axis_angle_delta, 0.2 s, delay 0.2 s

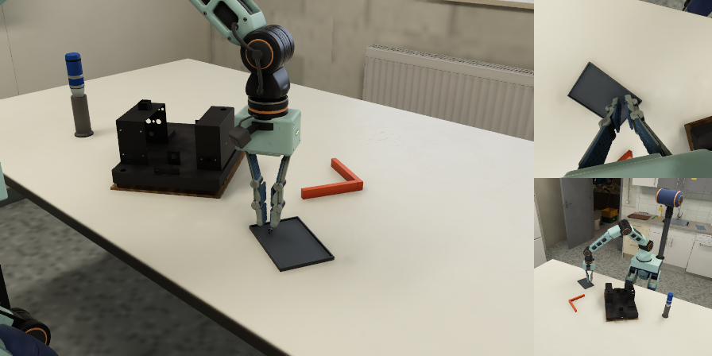R 423 -363 48, 0 0 -100, -45 89 0, 11. Base. Camera -203 -953 514, 66 62 -42, 69 -73 0

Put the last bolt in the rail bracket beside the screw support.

position: 1.2 0.7 -1.6; rotation: 0.02 0.01 1.00 3.3
base: 0.0 0.0 0.0
